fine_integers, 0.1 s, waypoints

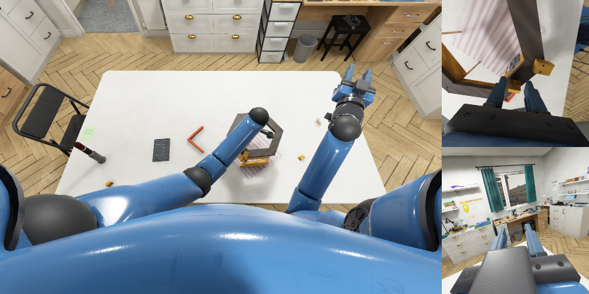R 557 -439 568, 90 -42 8, -42 -91 0, 40. L 484 -99 222, 6 17 -98, -91 40 1, 40. Base. Head 0 64. Camera 92 0 975, 44 0 -90, 0 -100 0
55666,-43867,56818,18870,-4136,20525,4050,48436,-9854,22214,-16329,25079,1577,3955,0,0,0,10,11187

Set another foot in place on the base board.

55618,-43857,56812,18868,-4139,20526,4050,48447,-9858,21919,-16246,25194,1437,3955,22,-49,9,38,11187
